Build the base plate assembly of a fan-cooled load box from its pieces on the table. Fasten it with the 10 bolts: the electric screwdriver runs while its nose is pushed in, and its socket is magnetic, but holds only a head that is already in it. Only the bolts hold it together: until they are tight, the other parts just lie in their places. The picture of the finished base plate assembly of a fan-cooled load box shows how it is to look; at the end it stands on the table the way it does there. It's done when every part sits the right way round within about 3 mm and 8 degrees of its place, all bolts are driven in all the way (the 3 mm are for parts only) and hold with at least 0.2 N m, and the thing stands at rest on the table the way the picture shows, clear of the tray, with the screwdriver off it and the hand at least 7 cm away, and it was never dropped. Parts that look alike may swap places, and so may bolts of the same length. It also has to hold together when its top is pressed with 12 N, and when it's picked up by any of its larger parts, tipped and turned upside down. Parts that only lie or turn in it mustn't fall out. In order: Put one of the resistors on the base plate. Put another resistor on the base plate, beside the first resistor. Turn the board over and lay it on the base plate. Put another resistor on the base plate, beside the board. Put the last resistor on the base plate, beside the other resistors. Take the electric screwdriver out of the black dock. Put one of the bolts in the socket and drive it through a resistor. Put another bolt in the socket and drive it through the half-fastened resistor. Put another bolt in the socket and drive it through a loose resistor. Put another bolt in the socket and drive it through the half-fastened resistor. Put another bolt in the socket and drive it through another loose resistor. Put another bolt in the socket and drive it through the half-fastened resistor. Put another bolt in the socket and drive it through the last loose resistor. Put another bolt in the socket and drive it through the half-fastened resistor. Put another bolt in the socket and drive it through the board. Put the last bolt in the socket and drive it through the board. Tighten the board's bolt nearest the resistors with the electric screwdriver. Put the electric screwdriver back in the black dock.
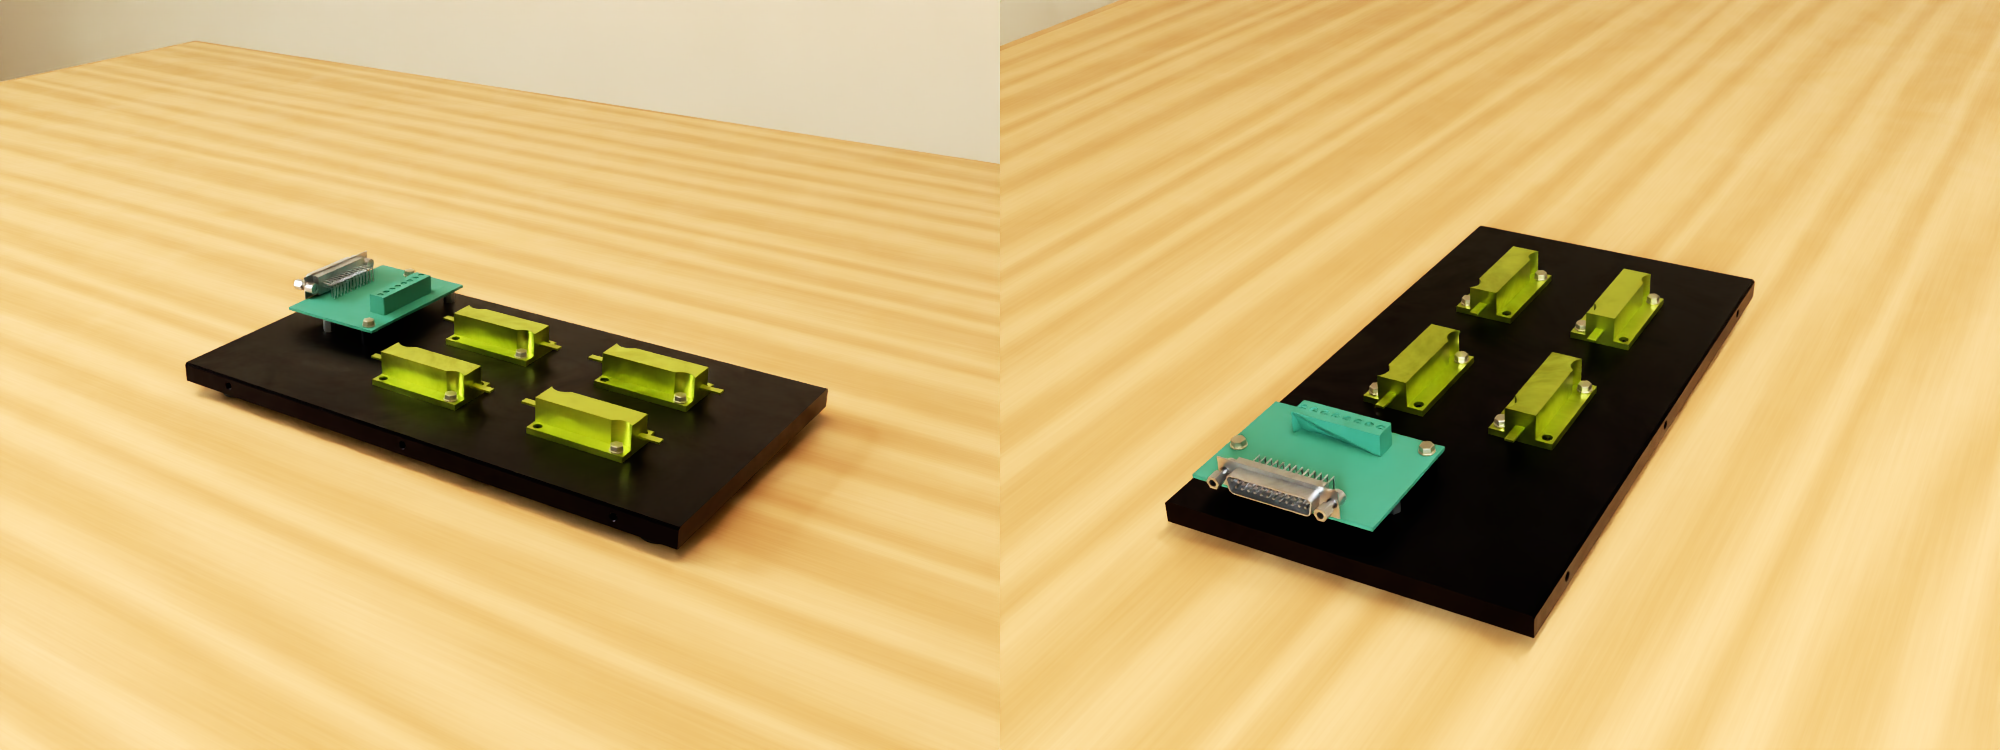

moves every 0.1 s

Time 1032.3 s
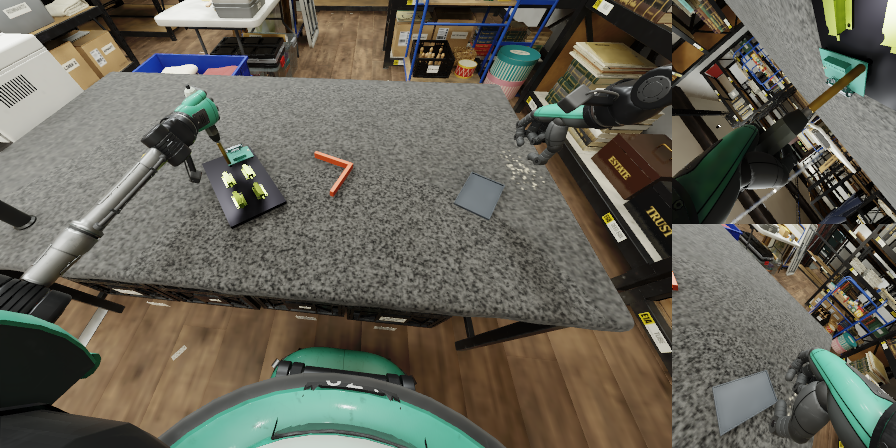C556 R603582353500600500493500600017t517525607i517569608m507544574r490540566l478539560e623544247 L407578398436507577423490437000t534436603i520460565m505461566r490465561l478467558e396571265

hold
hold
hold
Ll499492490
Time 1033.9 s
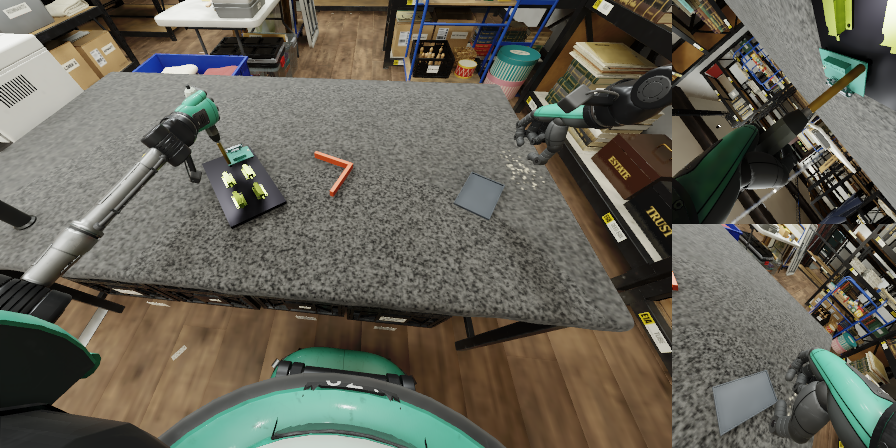C556 R603582353500600500493500600017t517525607i517569608m507544574r490540566l478539560e623544247 L407578398436507577423490437000t534436603i520460566m506461566r490465561l477467558e396571266

hold
Lm499493493
hold
Lr500493493
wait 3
Lm500493493
hold
hold
Lr499493493
hold
Lm501493493
hold
Li502492492
hold
L500506500
L500504500
L501502499
L501499499
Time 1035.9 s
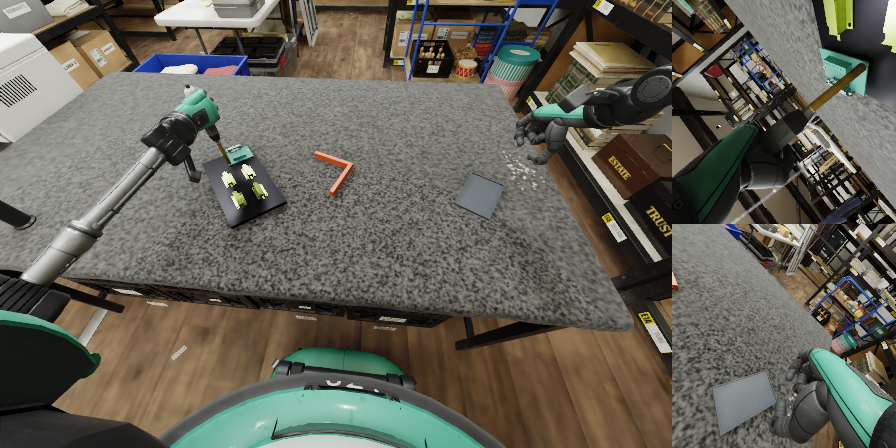C556 R603582353500600500493500600017t517525607i517569608m507544574r490540566l478539560e623544247 L407577398436507577423490437000t534436603i521460566m506461566r490465561l478467558e396570265

L501494499i500492492m499493493
L501488499
L501478499
L501468499
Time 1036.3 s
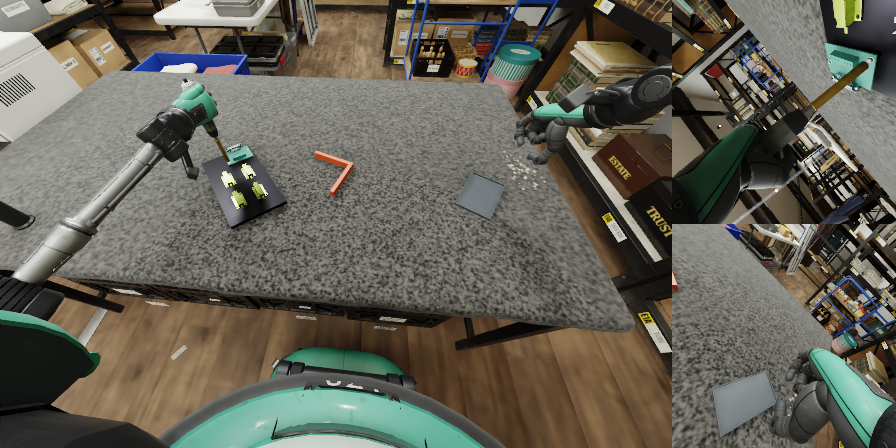C557 R603587350500600500493500600017t517525607i517569608m507544574r490540566l478539560e623549243 L407577393436506577423490437000t534436603i520460565m505461566r491465561l478467558e394573261

L500461499
L499457501
L499459501
L500465501
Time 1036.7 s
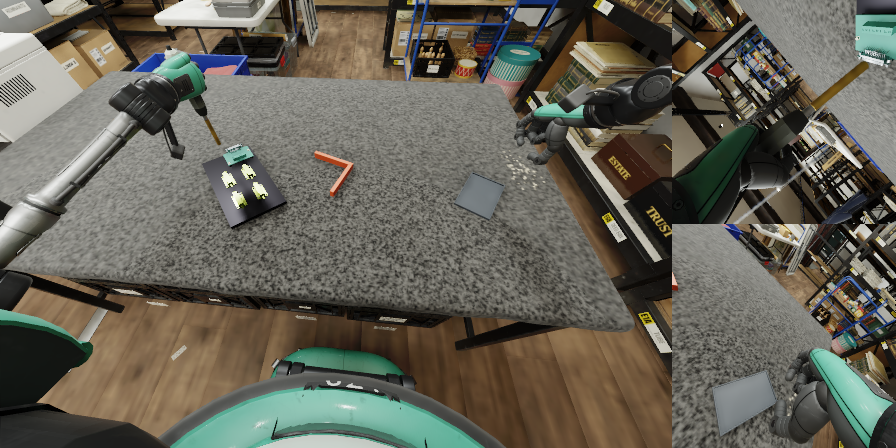C557 R603587350500600500493500600017t517525607i517569608m507544574r490540566l478539560e622549244 L406562394436505577423489437000t534436603i520460565m505461566r491465561l478467558e390565264

L500472500
L499479500
L499488500
hold
